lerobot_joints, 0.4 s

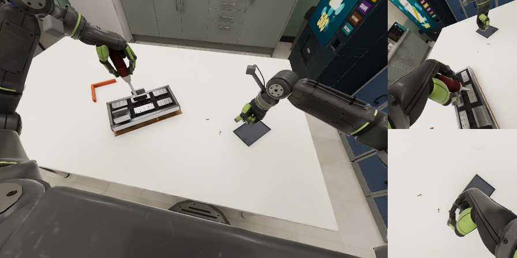R joints 75 37 -83 96 81 -76 97, 476 -74 83, -39 56 -73, 67 -37 -64, 0, tips 18 41 105, 19 54 107, 6 45 63, -10 43 56, -22 42 51. L joints 57 63 -25 100 94 -91 -16, 461 324 272, -1 -2 -100, -68 73 -1, 26, tips 14 -23 124, 24 -63 125, 6 -65 125, -10 -43 57, -22 -41 51. Torso joints 363. Base. Head 12 56. Camera 93 16 559, 55 11 -83, 21 -98 0
{"right_j1.pos": 75.5, "right_j2.pos": 37.1, "right_j3.pos": -82.8, "right_j4.pos": 95.6, "right_j5.pos": 80.9, "right_j6.pos": -75.7, "right_j7.pos": 97.4, "right_grip.pos": 0, "right_thumb_x.pos": 18.3, "right_thumb_y.pos": 41.2, "right_thumb_z.pos": 105.4, "right_index_x.pos": 19.3, "right_index_y.pos": 53.8, "right_index_z.pos": 107.1, "right_middle_x.pos": 6.5, "right_middle_y.pos": 44.5, "right_middle_z.pos": 62.9, "right_ring_x.pos": -9.8, "right_ring_y.pos": 42.9, "right_ring_z.pos": 56.4, "right_little_x.pos": -21.9, "right_little_y.pos": 42.0, "right_little_z.pos": 51.3, "left_j1.pos": 57.4, "left_j2.pos": 62.9, "left_j3.pos": -24.6, "left_j4.pos": 100.3, "left_j5.pos": 93.7, "left_j6.pos": -91.4, "left_j7.pos": -16.4, "left_grip.pos": 27, "left_thumb_x.pos": 14.2, "left_thumb_y.pos": -22.9, "left_thumb_z.pos": 124.0, "left_index_x.pos": 24.1, "left_index_y.pos": -63.2, "left_index_z.pos": 124.9, "left_middle_x.pos": 5.7, "left_middle_y.pos": -65.3, "left_middle_z.pos": 124.8, "left_ring_x.pos": -10.3, "left_ring_y.pos": -42.5, "left_ring_z.pos": 56.8, "left_little_x.pos": -21.6, "left_little_y.pos": -41.4, "left_little_z.pos": 51.2, "t1.pos": 362.5, "forward.pos": 0.0, "left.pos": 0.0, "turn_left.pos": 0.0, "pan.pos": 11.8, "tilt.pos": 55.6}

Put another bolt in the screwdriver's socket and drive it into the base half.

{"right_j1.pos": 71.8, "right_j2.pos": 40.3, "right_j3.pos": -78.8, "right_j4.pos": 93.9, "right_j5.pos": 91.1, "right_j6.pos": -65.5, "right_j7.pos": 80.5, "right_grip.pos": 0, "right_thumb_x.pos": 19.0, "right_thumb_y.pos": 45.1, "right_thumb_z.pos": 103.4, "right_index_x.pos": 19.4, "right_index_y.pos": 50.5, "right_index_z.pos": 105.4, "right_middle_x.pos": 6.5, "right_middle_y.pos": 44.5, "right_middle_z.pos": 62.8, "right_ring_x.pos": -9.9, "right_ring_y.pos": 43.0, "right_ring_z.pos": 56.9, "right_little_x.pos": -21.3, "right_little_y.pos": 41.3, "right_little_z.pos": 52.0, "left_j1.pos": 63.6, "left_j2.pos": 55.3, "left_j3.pos": -27.8, "left_j4.pos": 104.6, "left_j5.pos": 91.1, "left_j6.pos": -92.7, "left_j7.pos": -5.5, "left_grip.pos": 12, "left_thumb_x.pos": 14.7, "left_thumb_y.pos": -37.0, "left_thumb_z.pos": 121.0, "left_index_x.pos": 22.8, "left_index_y.pos": -54.7, "left_index_z.pos": 122.2, "left_middle_x.pos": 5.8, "left_middle_y.pos": -58.2, "left_middle_z.pos": 121.8, "left_ring_x.pos": -10.1, "left_ring_y.pos": -42.5, "left_ring_z.pos": 55.8, "left_little_x.pos": -21.0, "left_little_y.pos": -40.7, "left_little_z.pos": 51.3, "t1.pos": 358.4, "forward.pos": 0.0, "left.pos": -0.1, "turn_left.pos": 0.0, "pan.pos": 11.9, "tilt.pos": 55.6}
